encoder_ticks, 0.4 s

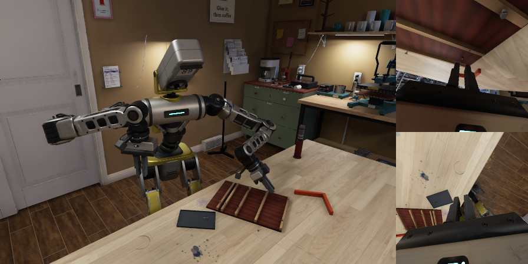R joints 97 55 -77 114 -79 105 96, 386 -223 256, 0 0 -100, -57 -82 0, 11. L joints 42 58 -65 124 -158 101 106, 417 323 59, 43 48 -77, -75 66 0, 13. Torso joints 366. Base. Camera 1121 -346 679, -85 38 -36, 41 91 0
3150,2677,1169,3348,1151,3243,3140,11,2525,2708,1306,3455,255,3198,3255,13,366,0,0,2048

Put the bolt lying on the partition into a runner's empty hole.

3150,2677,1169,3348,1151,3243,3140,11,2504,2715,1295,3397,232,3121,3241,13,366,0,0,2048
